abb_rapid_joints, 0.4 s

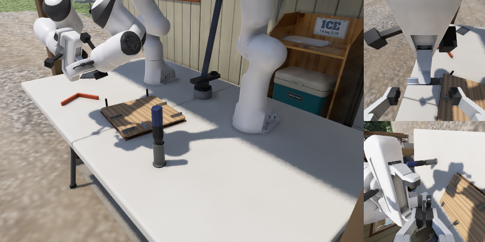R joints -2 22 22 111 67 63 -34, 605 -26 276, -18 88 -44, 8 -43 -90, 5. L joints 25 13 1 121 93 45 -126, 598 8 279, 18 -87 -45, -98 -20 0, 74. Camera 946 966 587, -56 -67 -48, -77 64 0
T_ROB_R: MoveAbsJ [-1.9,21.7,21.8,110.8,66.8,63.4,-33.9], vmax, fine, tool0;
T_ROB_R: g_MoveTo 4.6;
T_ROB_L: MoveAbsJ [24.6,12.5,1.0,121.2,93.5,45.1,-125.5], vmax, fine, tool0;
T_ROB_L: g_MoveTo 74.1;

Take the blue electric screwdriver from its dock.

T_ROB_R: MoveAbsJ [1.7,21.1,21.1,111.0,54.7,64.0,-32.0], vmax, fine, tool0;
T_ROB_R: g_MoveTo 0.0;
T_ROB_L: MoveAbsJ [23.4,3.3,-0.9,128.1,81.8,41.1,-114.7], vmax, fine, tool0;
T_ROB_L: g_MoveTo 64.1;
